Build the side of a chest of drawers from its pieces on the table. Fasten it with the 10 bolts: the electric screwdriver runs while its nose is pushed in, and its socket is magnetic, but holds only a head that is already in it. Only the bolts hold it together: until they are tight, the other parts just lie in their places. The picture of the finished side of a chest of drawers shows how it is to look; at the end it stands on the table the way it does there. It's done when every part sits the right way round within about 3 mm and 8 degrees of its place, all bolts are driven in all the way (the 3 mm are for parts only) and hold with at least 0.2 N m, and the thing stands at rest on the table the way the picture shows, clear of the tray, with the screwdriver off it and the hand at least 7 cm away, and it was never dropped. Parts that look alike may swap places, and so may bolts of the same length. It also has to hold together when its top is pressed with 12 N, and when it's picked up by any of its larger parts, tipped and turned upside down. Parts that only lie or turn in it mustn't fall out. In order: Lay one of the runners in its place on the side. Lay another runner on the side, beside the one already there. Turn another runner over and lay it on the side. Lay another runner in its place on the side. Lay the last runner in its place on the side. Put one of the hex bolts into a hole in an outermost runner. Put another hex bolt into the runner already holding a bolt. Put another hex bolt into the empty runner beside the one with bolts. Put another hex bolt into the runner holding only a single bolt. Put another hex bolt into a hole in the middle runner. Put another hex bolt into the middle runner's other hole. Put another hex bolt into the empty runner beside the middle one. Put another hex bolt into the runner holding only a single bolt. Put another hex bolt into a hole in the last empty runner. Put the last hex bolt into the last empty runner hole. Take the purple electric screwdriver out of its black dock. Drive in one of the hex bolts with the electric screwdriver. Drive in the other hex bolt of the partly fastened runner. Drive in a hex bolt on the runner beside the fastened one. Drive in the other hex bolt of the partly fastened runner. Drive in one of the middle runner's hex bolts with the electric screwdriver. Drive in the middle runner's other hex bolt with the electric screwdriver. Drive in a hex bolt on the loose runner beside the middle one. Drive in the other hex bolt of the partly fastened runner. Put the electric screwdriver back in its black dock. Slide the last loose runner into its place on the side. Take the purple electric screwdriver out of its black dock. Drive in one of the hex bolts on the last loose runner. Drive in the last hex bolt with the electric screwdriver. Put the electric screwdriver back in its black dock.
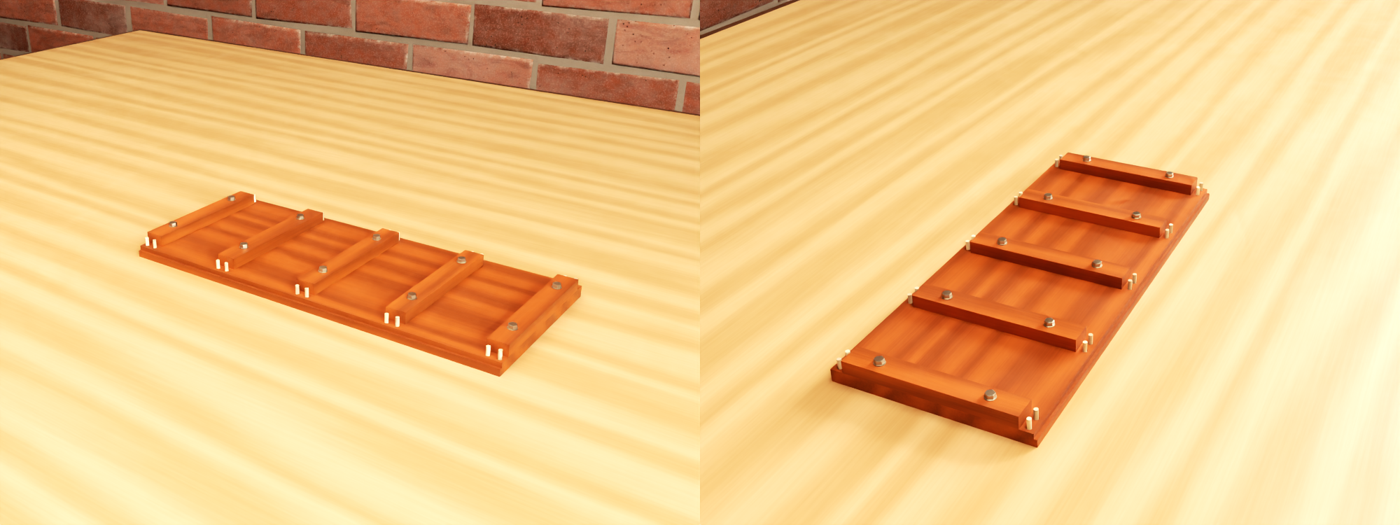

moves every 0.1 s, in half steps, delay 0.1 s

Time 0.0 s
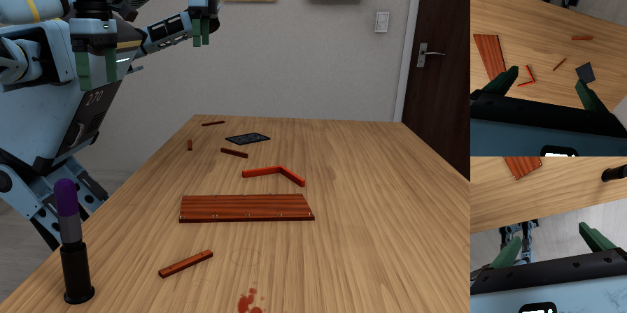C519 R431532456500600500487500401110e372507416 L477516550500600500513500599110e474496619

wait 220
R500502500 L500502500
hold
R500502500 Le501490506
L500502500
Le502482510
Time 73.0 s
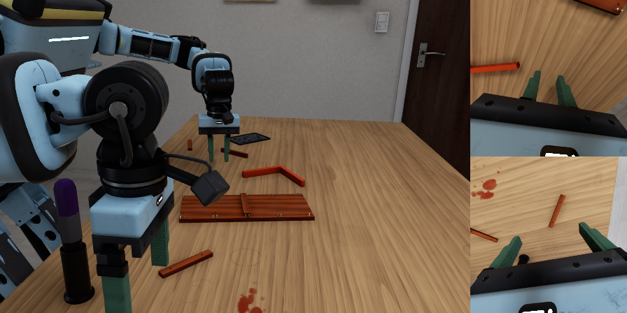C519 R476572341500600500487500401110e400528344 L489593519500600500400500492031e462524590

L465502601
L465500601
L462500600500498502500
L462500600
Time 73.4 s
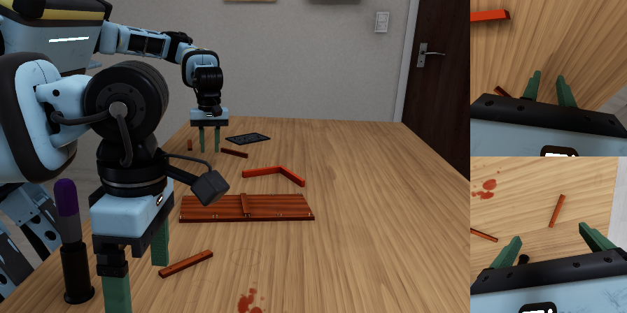C519 R476572341500600500487500401110e400528344 L481593541500600499400500490031e447520608

L462500600
L462500600
L462502600500498500500
L464502599
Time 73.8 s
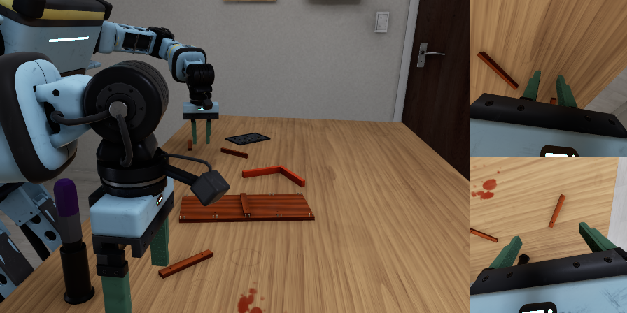C519 R476572341500600500487500401110e400528344 L473593563500600499401500490031e428517622

L464500599502498500500
L462500598
L463500594500498500500
L468500587
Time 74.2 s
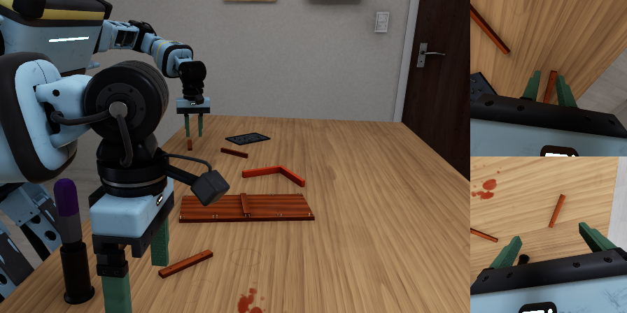C519 R476572341500600500487500401110e400528344 L466593584501600500401501489031e408511629

L475510565
L486522539
L495528517
L499526504
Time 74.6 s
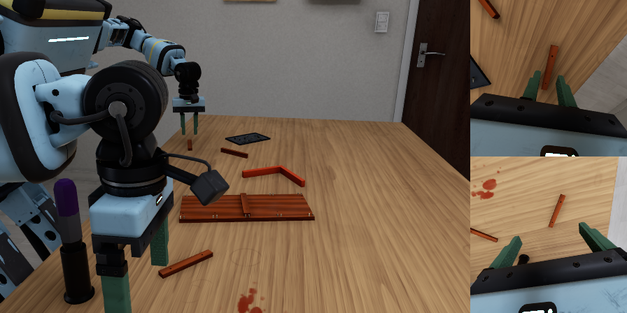C519 R476572341500600500487500401110e400528344 L462597593500600500401500488031e402509630

L500518500
hold
hold
hold
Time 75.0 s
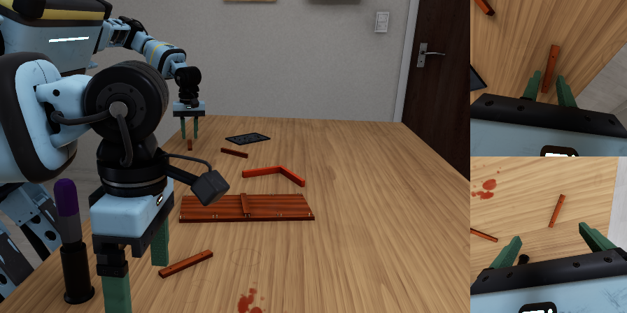C519 R476572341500600500487500401110e400528344 L462599593500600500401500488031e403510630

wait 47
L498506500
L498516500500498502500
L498526500
L500528500
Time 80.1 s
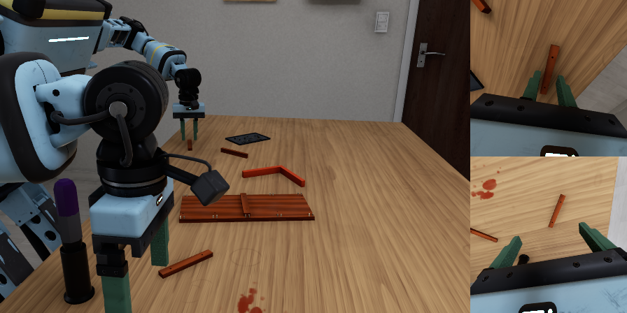C519 R476572341500600500487500401110e400528344 L462602594500600500401500487031e404511630

L500524500
L500516502
L500508502
L500502500
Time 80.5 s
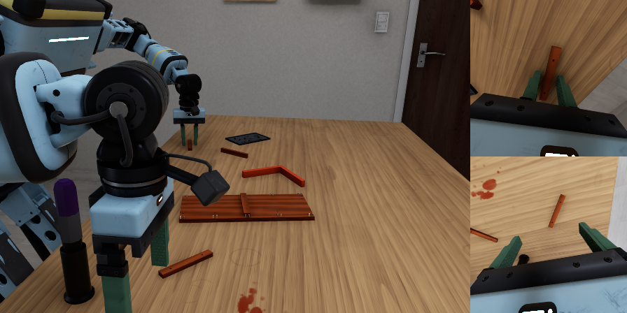C519 R476572341500600500487500401110e400528344 L462606594500600500401500487031e406512629

hold
L500500500500500498469
L500500500
L500500500500500500500
hold
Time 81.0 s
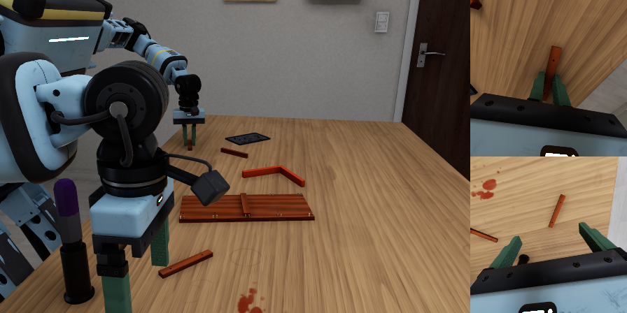C519 R476572341500600500487500401110e400528344 L462606594500600500401500487014e406511629

hold
hold
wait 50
R500502500500502500460 L500496500
R498510498500508500460 L500490500
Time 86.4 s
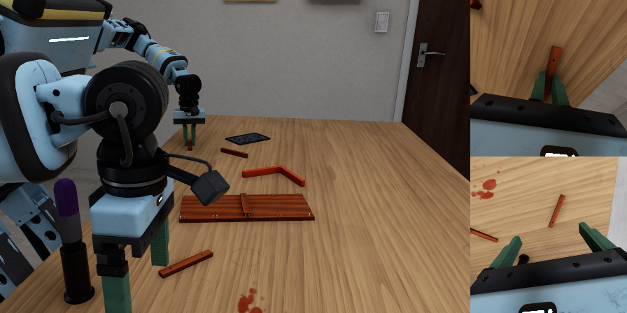C519 R476572341500600500486500401109e400528344 L462606594500600500401500487014e406511629

R493526497500520500460 L500476498
R486554492500540500460 L499456494
R482574491500556500460 L503448481
R482582489500562498473 L509460458
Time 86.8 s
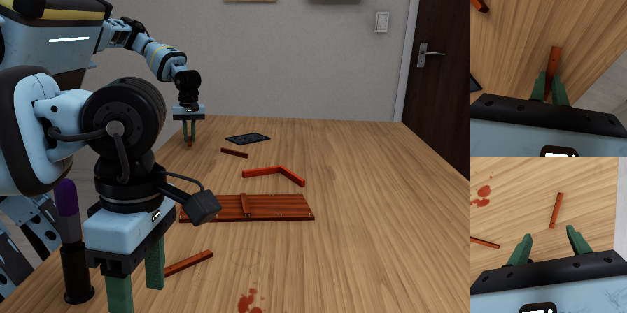C519 R474580340500600500466500406051e397531344 L462599593500600500401500487014e403510630

R484576491500554498500 L517478432
R491564495500536500500 L523492411500502500500
R498550498500518500500 L524498401e583522478
R500536500 L523500399500502500500
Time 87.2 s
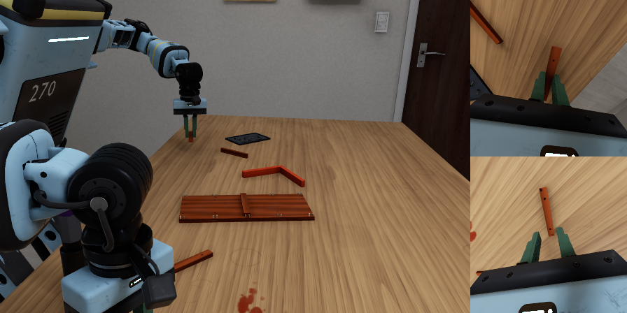C519 R471595339500600500436500423031e395535345 L465595577500600500401500488014e416514627

R498522498 L525498398500502500500
R498512500 L521502399e592524456
L523498399500502500500
L525498398
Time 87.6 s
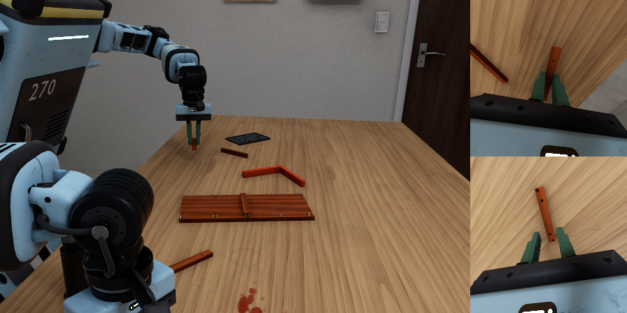C519 R471599339500600500435500424031e395536346 L470595555500600500401500489014e435518617

L525498396498502500500e588518434
L524500394498502500500
L525500396
L523498397500502498500
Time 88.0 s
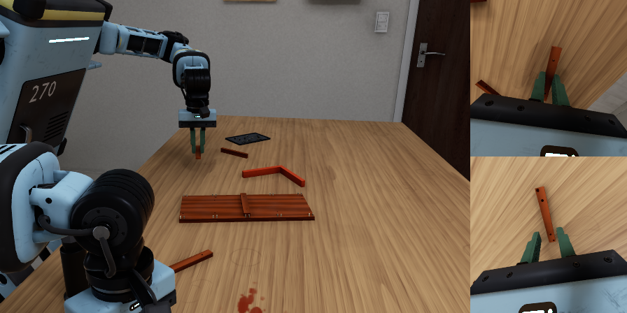C519 R471599339500600500436500424031e394536345 L475595533500600500400500491014e453523602

L523500397
L523500397500502500500
L523498397e549508406
L523498399
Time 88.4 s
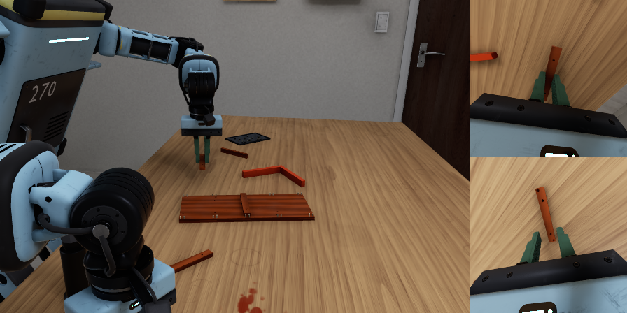C519 R471599339500600500436500424031e394536345 L480594510499600500400499492014e466526582

L523500399500502498500
L523504397
L523500397498502498500
L523500397498502500500
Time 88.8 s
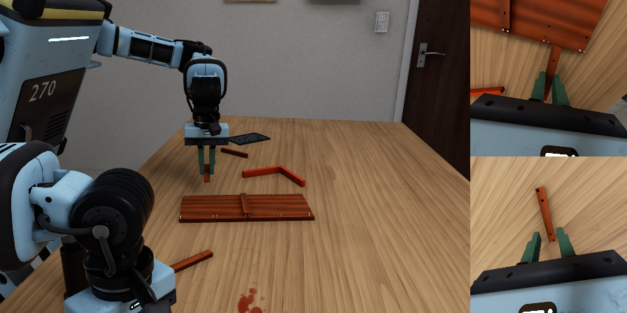C519 R471599339500600500436500424031e394536346 L485595488500600500400500493014e472528560

L522502403
L518504416500502498500
L514510437
L508524464
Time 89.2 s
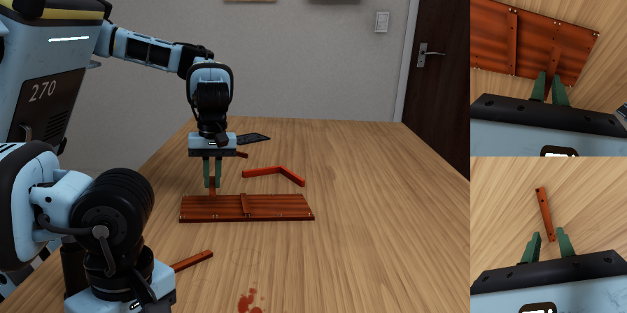C519 R471599338500600500436500424031e394536346 L489595468500600500400500494014e472529542

L506532485
L504526497
L502514500
L500506500
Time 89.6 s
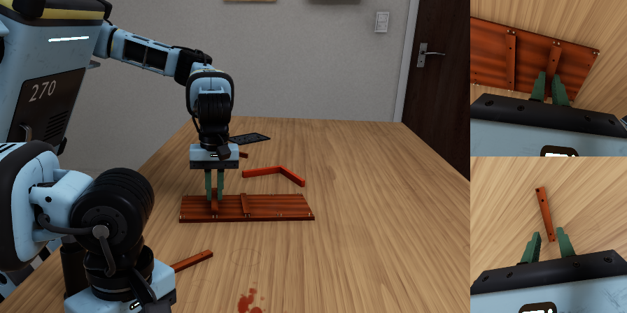C519 R471599339500600500436500424031e394536346 L490601465500600500400500494014e471532539

L500502500
hold
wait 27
L500502500
L500504502
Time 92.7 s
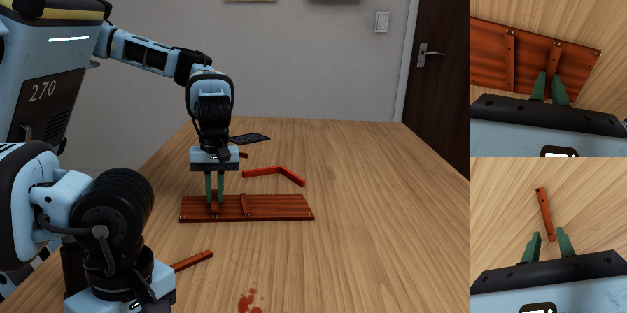C519 R471599339500600500436500424031e394536346 L490601465500600500400500494014e471532539

L500508502
L500508500
L500508500
L500506500
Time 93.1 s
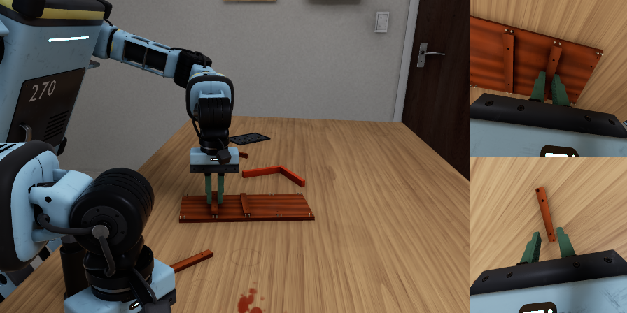C519 R471599339500600500436500424031e394536346 L490603465500600500400500494014e471533539

L500506500
L500506500
L500506500
hold
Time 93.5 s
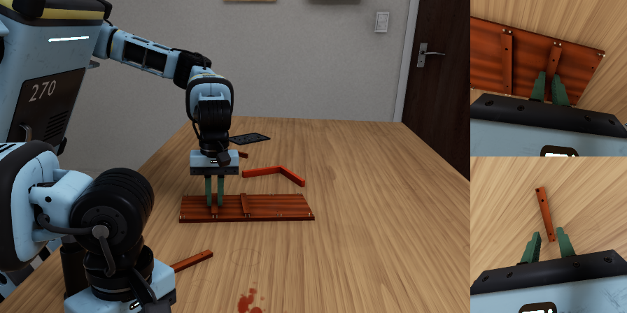C519 R471599339500600500436500424031e394536346 L490604465500600500400500494014e471534539

hold
hold
L500502500500500502500
hold
hold
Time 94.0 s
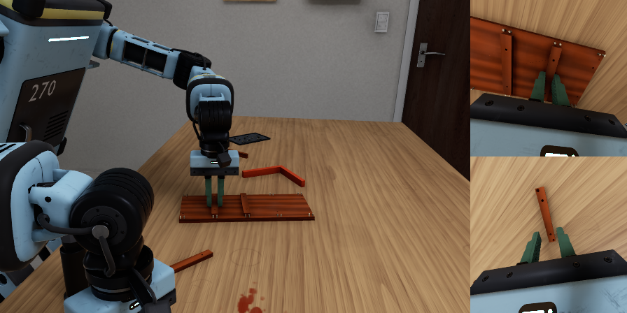C519 R471599339500600500436500424031e394536346 L490604465499600500400499494014e471534539

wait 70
L500502500500500500515
L500502500500500500513
hold
hold
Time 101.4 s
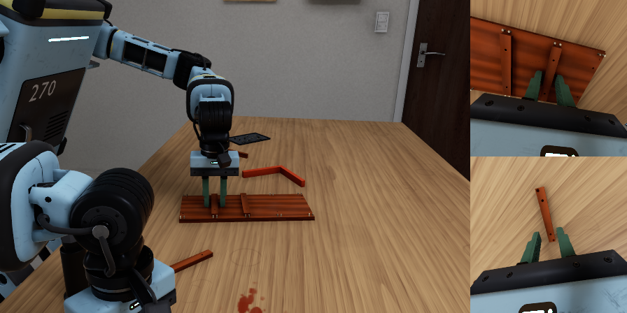C519 R471599339500600500436500424031e394536346 L490604465499600500400499494027e471534539

R496504503 L500496500
R489512508 L500486500
R484522511500502500500 L500468500
R485528509 L500444500
R491526506 L500438500
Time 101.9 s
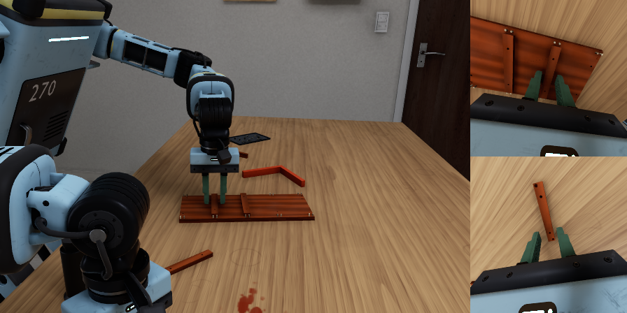C519 R469603340500600500435500424031e392537345 L490599465500600500400500494027e472531540

R496520503 L500458500
R500512500 L500482500
hold
hold
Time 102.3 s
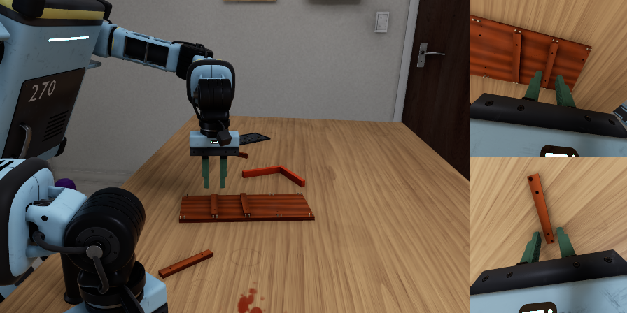C519 R468606341500600500435500424031e392538346 L490592465499600500400499494027e473528540

R500500500500500500469 L500500500
hold
hold
hold
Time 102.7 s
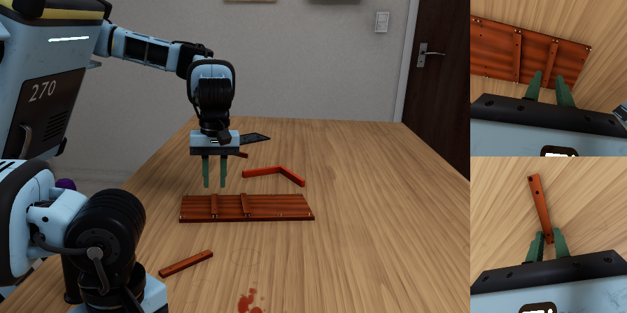C519 R468606341500600500435500424014e392538346 L490592465499600500400499494027e473528540

hold
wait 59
R500494500
R500486500
R500468502
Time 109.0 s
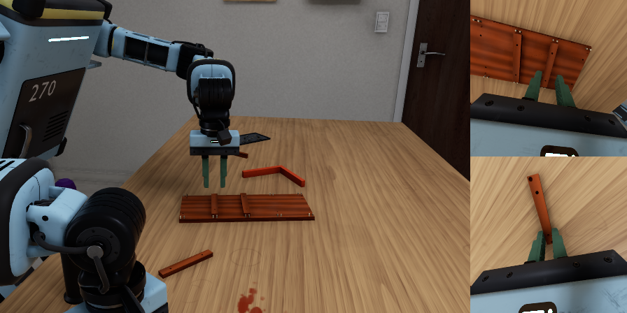C519 R468605341500600500435500424014e392537345 L490592465499600500400499494027e473528540

R501448508
R504440526
R504442548
R506446568e508486497
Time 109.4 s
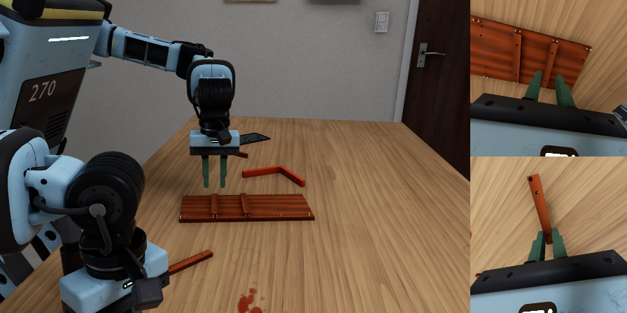C519 R469593346501600499435500424014e391534344 L490592465499600500400499494027e473528540

R508444582 Le502492498
R507444590
R509446590
R509448590
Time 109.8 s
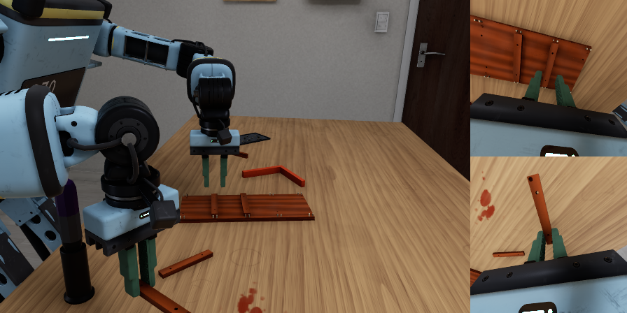C519 R470581364501600499435500424014e396533345 L490592465499600500400499494027e473527540

R509446590
R507444590
R508444592e556488517
R510444592e559464514
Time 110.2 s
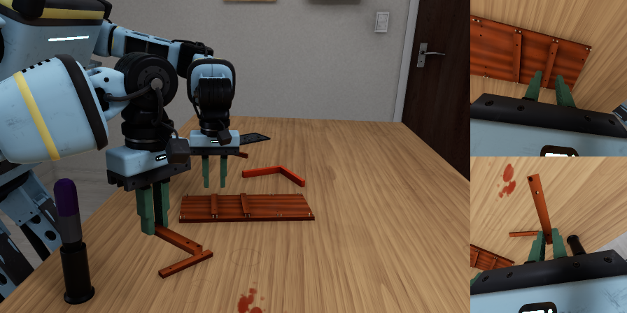C519 R472569384501600500435500424014e406534349 L490592465499600500400499494027e473527540

R509444588e559454514
R509446588e560450520
R507448590e563448526
R509446586e560444528
